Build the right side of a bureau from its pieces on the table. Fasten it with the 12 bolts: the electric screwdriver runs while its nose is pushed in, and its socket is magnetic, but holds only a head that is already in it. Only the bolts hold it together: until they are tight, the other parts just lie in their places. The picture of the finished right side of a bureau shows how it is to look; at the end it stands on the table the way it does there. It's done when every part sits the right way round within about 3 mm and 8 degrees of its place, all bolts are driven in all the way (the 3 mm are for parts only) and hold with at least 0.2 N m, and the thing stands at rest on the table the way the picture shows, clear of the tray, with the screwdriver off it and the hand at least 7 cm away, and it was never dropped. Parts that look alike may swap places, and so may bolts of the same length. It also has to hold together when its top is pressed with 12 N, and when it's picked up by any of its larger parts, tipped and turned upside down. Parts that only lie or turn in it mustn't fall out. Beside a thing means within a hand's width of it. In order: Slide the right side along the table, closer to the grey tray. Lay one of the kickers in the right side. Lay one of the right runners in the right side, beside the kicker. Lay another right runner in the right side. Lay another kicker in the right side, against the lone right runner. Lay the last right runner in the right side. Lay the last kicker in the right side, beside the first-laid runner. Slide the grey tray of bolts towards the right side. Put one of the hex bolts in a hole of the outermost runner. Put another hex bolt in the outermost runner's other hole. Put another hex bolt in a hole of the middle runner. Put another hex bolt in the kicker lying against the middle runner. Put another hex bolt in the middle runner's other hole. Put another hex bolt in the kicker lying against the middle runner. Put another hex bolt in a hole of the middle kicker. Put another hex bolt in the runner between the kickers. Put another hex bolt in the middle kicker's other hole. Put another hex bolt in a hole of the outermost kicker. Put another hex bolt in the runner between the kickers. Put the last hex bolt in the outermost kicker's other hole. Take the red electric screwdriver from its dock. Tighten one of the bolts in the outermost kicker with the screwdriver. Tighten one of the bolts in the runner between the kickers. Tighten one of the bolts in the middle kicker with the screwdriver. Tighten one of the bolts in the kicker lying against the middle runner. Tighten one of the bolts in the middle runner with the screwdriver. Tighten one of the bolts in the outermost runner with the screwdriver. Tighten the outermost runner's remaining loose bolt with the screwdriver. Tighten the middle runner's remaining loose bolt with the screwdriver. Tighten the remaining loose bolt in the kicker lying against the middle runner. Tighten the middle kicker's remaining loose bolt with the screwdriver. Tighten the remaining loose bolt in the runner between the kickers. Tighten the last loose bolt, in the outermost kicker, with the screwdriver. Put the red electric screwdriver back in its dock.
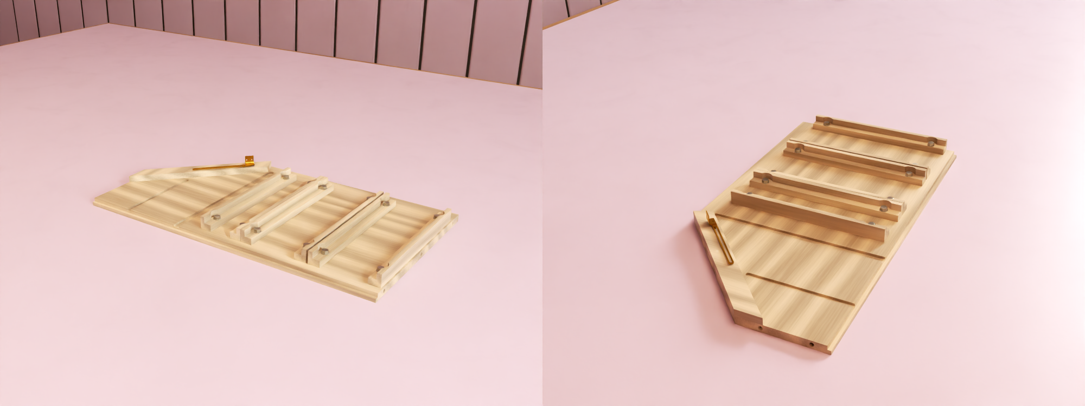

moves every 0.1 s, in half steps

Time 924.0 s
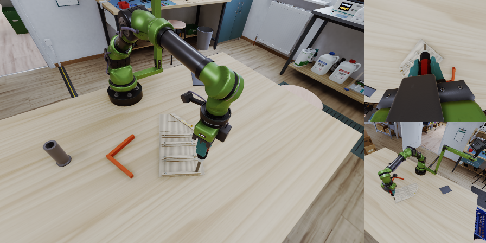C549 R525605315500600500443501418029e474543374

hold
R500506500
hold
R500508500
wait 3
R500508500
